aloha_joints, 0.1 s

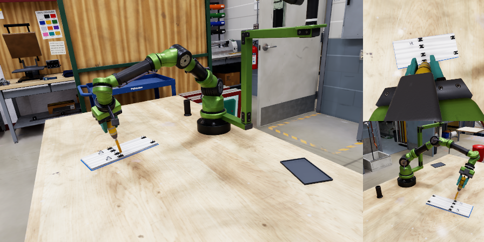R joints -34 52 -31 60 -41 101 55, 510 55 152, -6 -57 -82, -95 -21 22, 34. Camera 621 1013 473, -38 -86 -33, -90 43 -8
[-0.600, 0.900, -0.546, 1.048, -0.713, 1.771, 0.967, 0.36]

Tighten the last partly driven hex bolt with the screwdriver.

[-0.633, 0.701, -0.531, 1.352, -0.606, 1.480, 1.145, 0.00]
